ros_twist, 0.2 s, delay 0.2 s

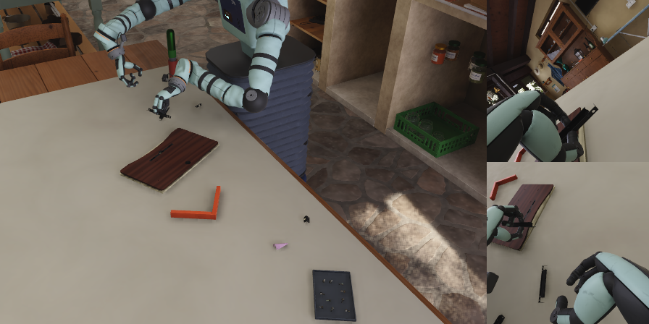R 516 23 124, -77 34 -54, 64 42 -64, 10, tips 14 23 91, 14 56 92, 5 36 62. L 528 231 83, 45 21 -87, -67 -56 -49, 2, tips 15 -27 91, 15 -47 91, 5 -38 53. Base. Camera 993 1711 1003, -39 -71 -59, -88 48 0

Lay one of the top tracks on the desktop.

right_twist: {linear: {x: -0.002, y: 0.000, z: -0.002}, angular: {x: 0.00, y: 0.00, z: 0.00}}
right_gripper: {position: 0.010}
right_thumb: {thumb_x: 0.000, thumb_y: 0.000, thumb_z: 0.000}
right_index: {index_x: 0.000, index_y: 0.000, index_z: 0.000}
right_middle: {middle_x: 0.000, middle_y: 0.000, middle_z: 0.000}
left_twist: {linear: {x: -0.031, y: -0.121, z: 0.010}, angular: {x: 0.44, y: -0.06, z: -0.53}}
left_gripper: {position: 0.000}
left_thumb: {thumb_x: 0.000, thumb_y: 0.000, thumb_z: 0.000}
left_index: {index_x: 0.000, index_y: 0.000, index_z: 0.000}
left_middle: {middle_x: 0.000, middle_y: 0.000, middle_z: 0.000}
cmd_vel: {linear: {x: 0.000, y: 0.000}, angular: {z: 0.00}}
